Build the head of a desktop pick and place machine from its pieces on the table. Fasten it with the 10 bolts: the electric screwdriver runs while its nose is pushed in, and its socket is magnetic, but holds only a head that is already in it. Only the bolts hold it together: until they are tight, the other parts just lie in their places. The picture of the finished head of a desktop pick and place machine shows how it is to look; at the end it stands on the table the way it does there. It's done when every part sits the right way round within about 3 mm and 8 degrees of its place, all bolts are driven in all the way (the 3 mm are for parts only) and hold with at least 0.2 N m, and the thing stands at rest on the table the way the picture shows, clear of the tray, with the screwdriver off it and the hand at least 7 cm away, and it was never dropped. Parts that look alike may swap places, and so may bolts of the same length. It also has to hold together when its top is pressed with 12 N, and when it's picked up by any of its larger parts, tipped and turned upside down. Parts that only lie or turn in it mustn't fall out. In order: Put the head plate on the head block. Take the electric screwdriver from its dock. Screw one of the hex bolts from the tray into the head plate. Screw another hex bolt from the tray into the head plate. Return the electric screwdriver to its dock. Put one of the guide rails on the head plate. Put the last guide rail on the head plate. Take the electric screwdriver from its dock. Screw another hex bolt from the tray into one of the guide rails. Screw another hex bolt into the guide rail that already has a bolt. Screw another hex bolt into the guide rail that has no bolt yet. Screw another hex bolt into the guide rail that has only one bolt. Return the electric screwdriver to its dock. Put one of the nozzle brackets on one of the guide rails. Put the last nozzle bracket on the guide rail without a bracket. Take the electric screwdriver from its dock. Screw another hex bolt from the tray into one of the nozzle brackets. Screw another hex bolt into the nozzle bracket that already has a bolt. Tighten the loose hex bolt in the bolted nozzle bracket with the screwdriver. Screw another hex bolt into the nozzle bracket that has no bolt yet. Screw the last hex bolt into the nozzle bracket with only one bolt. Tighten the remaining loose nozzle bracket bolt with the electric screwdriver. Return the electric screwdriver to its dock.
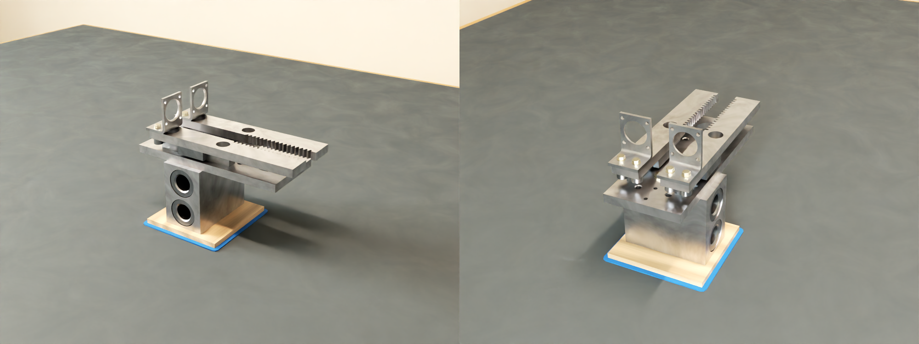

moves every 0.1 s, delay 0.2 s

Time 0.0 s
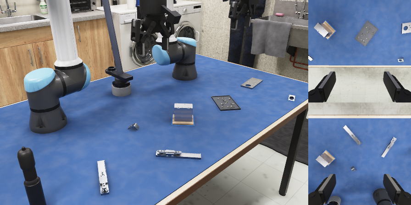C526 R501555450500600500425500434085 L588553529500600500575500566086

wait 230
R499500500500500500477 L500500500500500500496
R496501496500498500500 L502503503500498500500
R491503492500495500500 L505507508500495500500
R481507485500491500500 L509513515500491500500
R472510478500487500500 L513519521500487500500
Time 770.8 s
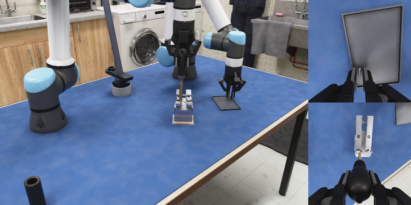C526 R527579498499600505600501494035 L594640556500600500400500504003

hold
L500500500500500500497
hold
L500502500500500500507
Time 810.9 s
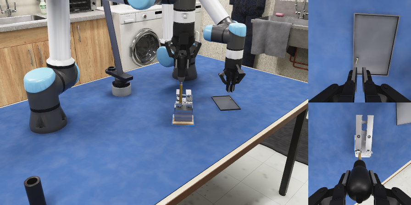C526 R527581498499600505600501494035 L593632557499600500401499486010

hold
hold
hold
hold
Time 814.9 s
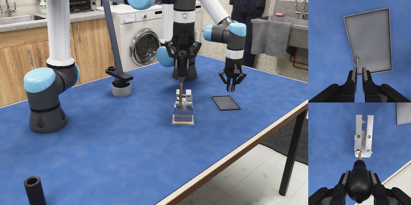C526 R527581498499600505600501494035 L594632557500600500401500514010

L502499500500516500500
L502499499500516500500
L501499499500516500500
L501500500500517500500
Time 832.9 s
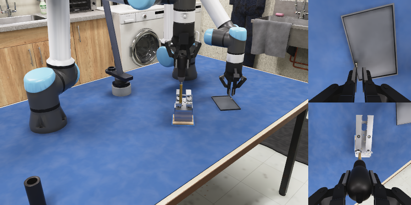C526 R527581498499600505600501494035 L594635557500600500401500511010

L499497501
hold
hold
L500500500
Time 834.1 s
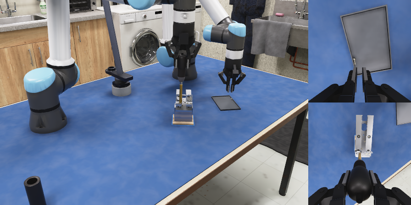C526 R527581498499600505600501494035 L593632558500600500401500511010

hold
hold
hold
hold
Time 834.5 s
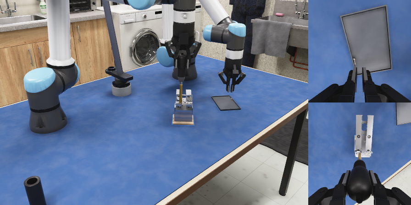C526 R527581498499600505600501494035 L593632558500600500401500511010

hold
hold
hold
hold
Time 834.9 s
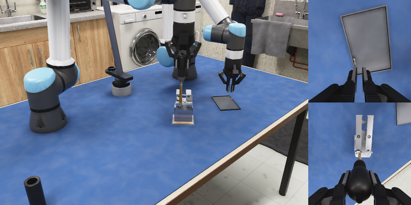C526 R527581498499600505600501494035 L593632558500600500401500511010

hold
hold
hold
hold
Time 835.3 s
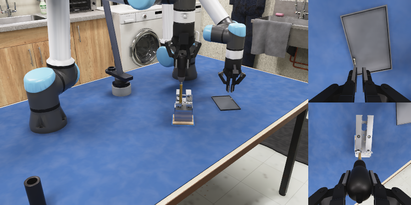C526 R527581498499600505600501494035 L593632558500600500401500511010

hold
hold
hold
hold
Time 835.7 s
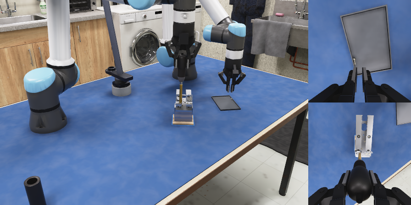C526 R527581498499600505600501494035 L593632558500600500401500511010

hold
hold
hold
hold
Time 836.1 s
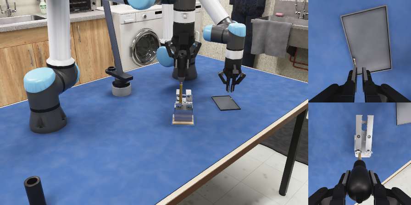C526 R527581498499600505600501494035 L593632558500600500401500511010

hold
hold
hold
hold
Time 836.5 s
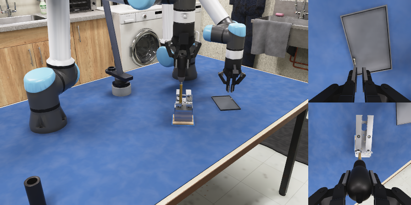C526 R527581498499600505600501494035 L593632558500600500401500511010

hold
hold
hold
hold
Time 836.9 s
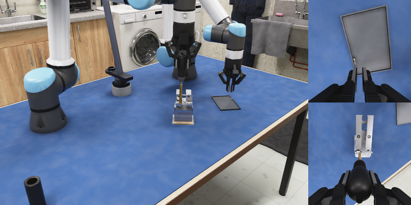C526 R527581498499600505600501494035 L593632558500600500401500511010

hold
L502499500500499500500
L504497499500497500500
L505497498500494500500
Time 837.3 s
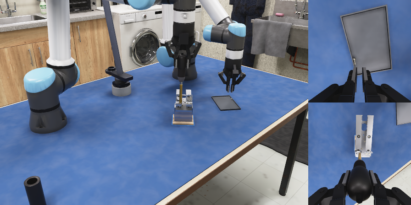C526 R527581498499600505600501494035 L593632558500600500401500511010

L506499498500493500500
L505503499500494500500
L504506499500496500500
L502509500
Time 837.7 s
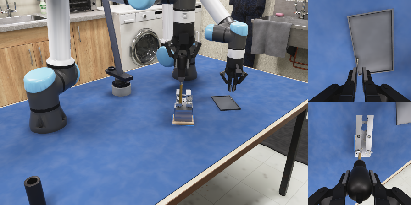C526 R527581498499600505600501494035 L595631557500600500400500503010

L500510500
L500508500
L500505500
hold
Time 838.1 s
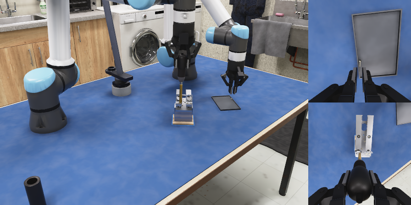C526 R527581498499600505600501494035 L596635557499600500400499500010

hold
hold
hold
hold
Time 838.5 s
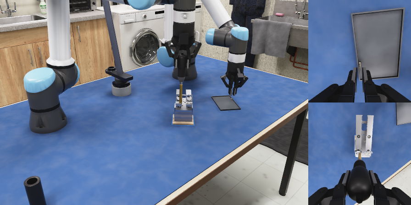C526 R527581498499600505600501494035 L596636557500600500400500500010

hold
hold
hold
hold
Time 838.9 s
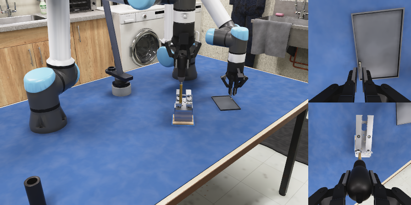C526 R527581498499600505600501494035 L596636557500600500400500500010

hold
hold
hold
hold
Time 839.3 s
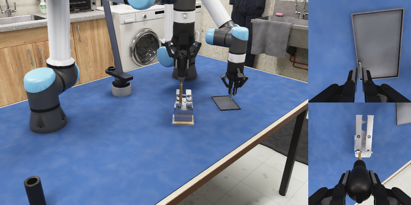C526 R527581498499600505600501494035 L596636557500600500400500500010

hold
hold
hold
hold
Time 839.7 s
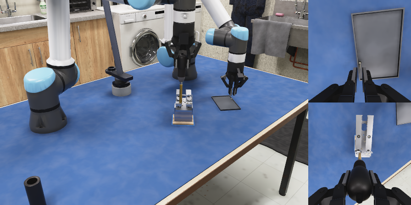C526 R527581498499600505600501494035 L596636557500600500400500500010

hold
hold
hold
hold
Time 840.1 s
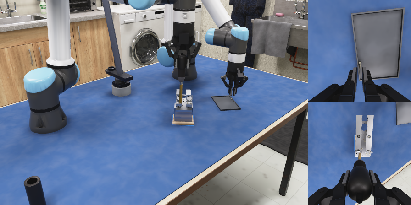C526 R527581498499600505600501494035 L596636557500600500400500500010

hold
hold
hold
hold
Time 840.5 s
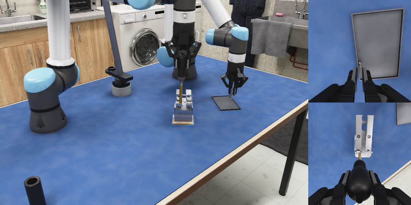C526 R527581498499600505600501494035 L596636557500600500400500500010

hold
hold
hold
hold
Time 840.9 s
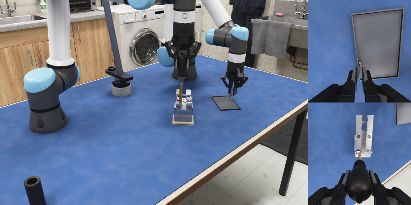C526 R527581498499600505600501494035 L596636557500600500400500500010

hold
hold
hold
hold
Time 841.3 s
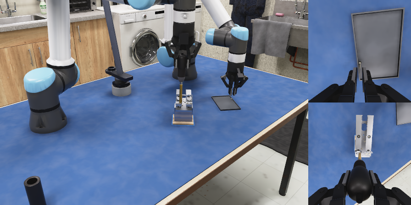C526 R527581498499600505600501494035 L596636557500600500400500500010

hold
hold
hold
hold
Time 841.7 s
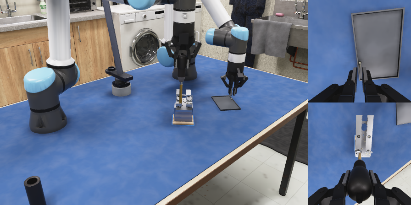C526 R527581498499600505600501494035 L596636557500600500400500500010

hold
hold
hold
hold
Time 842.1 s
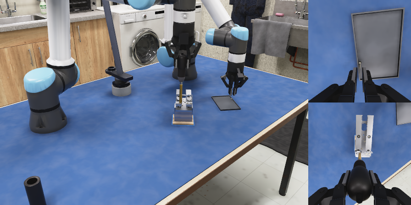C526 R527581498499600505600501494035 L596636557500600500400500500010

hold
hold
hold
L500502500500501500500
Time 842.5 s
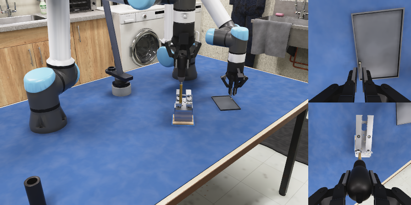C526 R527581498499600505600501494035 L596636557500600500400500500010

L500504499500502500500
L500507498500503500500
L500510498500504500500
L500509499
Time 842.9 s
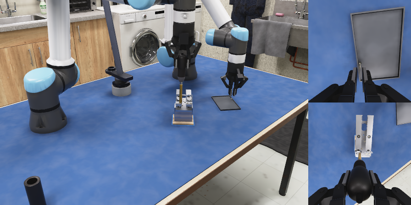C526 R527581498499600505600501494035 L596637556500600500400500503010

L500506500
L500502500
hold
hold
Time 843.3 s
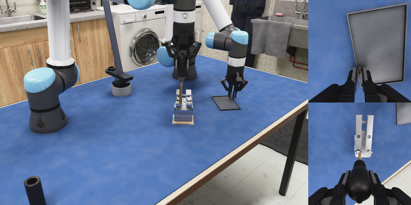C526 R527581498499600505600501494035 L596641556499600500400499506010

hold
hold
hold
hold
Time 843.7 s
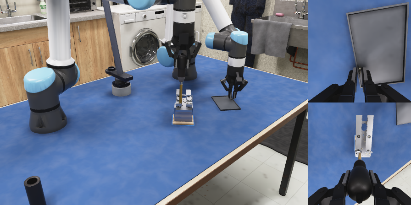C526 R527581498499600505600501494035 L596641556500600500400500505010

hold
hold
hold
hold
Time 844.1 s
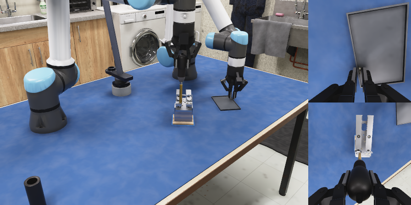C526 R527581498499600505600501494035 L596641556500600500400500505010

L500500500500501500497
hold
hold
hold
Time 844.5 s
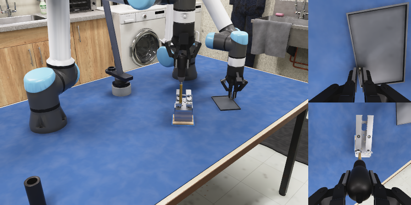C526 R527581498499600505600501494035 L596640556500600500400500506002

hold
L500500500
hold
hold
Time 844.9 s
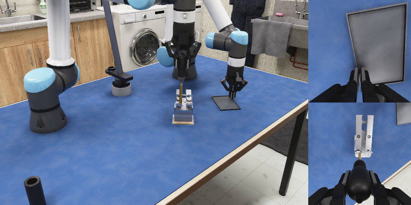C526 R527581498499600505600501494035 L596641556500600500400500506004

hold
hold
hold
hold
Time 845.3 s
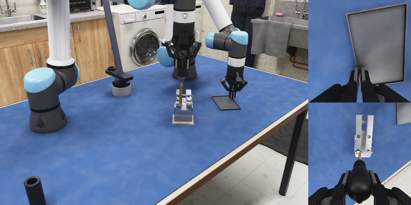C526 R527581498499600505600501494035 L596641556500600500400500506004

hold
hold
L500500500500500500506
hold
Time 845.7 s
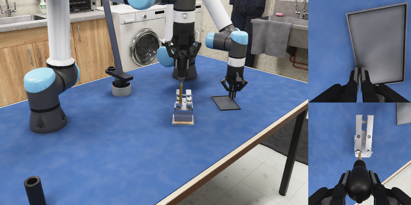C526 R527581498499600505600501494035 L596641556500600500400500506004

hold
hold
L500499500
L500497500
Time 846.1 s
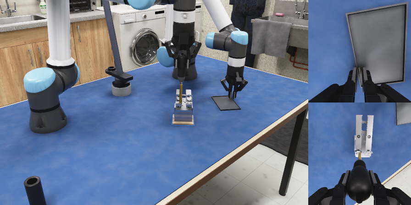C526 R527581498499600505600501494035 L596641556500600500400500506009

L500494500
L498490499500499500500
L497486498500498500500
L496485497500498500500
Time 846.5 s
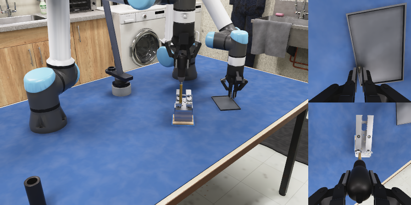C526 R527581498499600505600501494035 L596639556500600500400500506009

L495487498500498500500
L496492499500498500500
L498495499
hold
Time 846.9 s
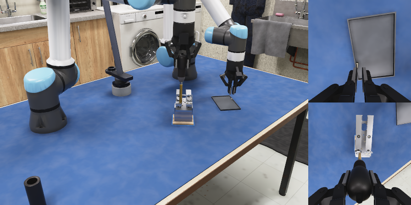C526 R527581498499600505600501494035 L594633555500600500400500503009

L500499500
hold
hold
hold
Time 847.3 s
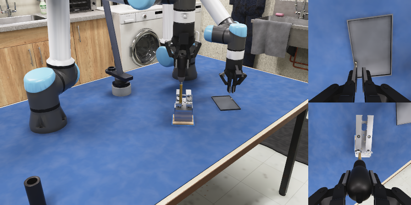C526 R527581498499600505600501494035 L594632555500600500400500502009

hold
hold
hold
hold
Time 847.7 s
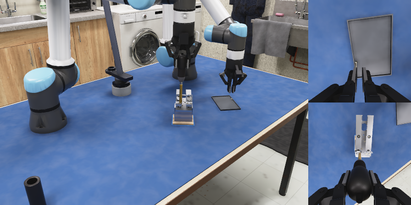C526 R527581498499600505600501494035 L594632555500600500400500502009

hold
hold
hold
hold
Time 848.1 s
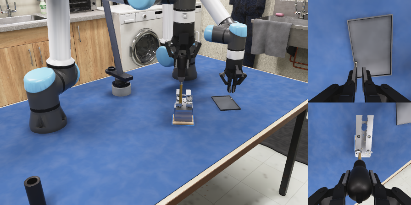C526 R527581498499600505600501494035 L594632555500600500400500502009

hold
hold
hold
hold
